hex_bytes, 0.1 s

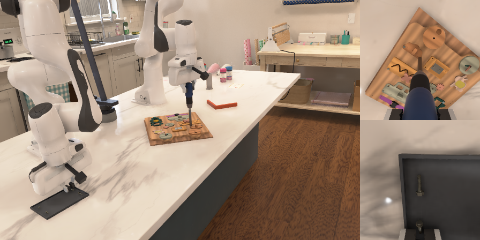R -396 548 909, 9 99 11, -61 14 -78, 8. L 17 363 1360, 1 100 -1, -68 0 -74, 35. Camera 567, -2 35 94, 100 6 0

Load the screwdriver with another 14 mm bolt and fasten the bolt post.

8028077FE8007FF7F6DC6800800800800800800B13
